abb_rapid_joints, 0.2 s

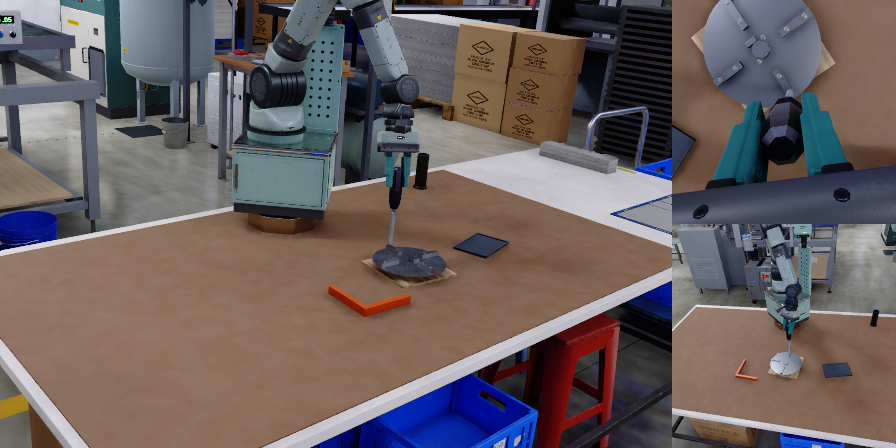R joints -42 26 29 133 -64 29 -67, 194 304 204, 27 7 -96, 24 -97 0, 29. Camera 1976 261 739, -94 -5 -35, -8 99 7
MoveAbsJ [-42.0,26.4,29.3,132.6,-63.9,28.8,-67.5], vmax, fine, tool0;
g_MoveTo 28.6;

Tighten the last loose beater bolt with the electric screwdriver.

MoveAbsJ [-42.3,27.0,29.0,132.5,-64.3,28.7,-66.9], vmax, fine, tool0;
g_MoveTo 0.0;
